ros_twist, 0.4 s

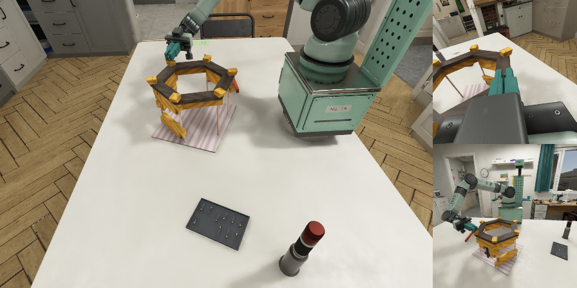R 514 -167 224, 34 93 -15, 94 -35 1, 6. Camera 395 648 584, -4 -70 -72, -100 7 -1

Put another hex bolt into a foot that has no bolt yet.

twist: {linear: {x: 0.000, y: 0.000, z: 0.000}, angular: {x: 0.00, y: 0.00, z: 0.00}}
gripper: {position: 0.021}
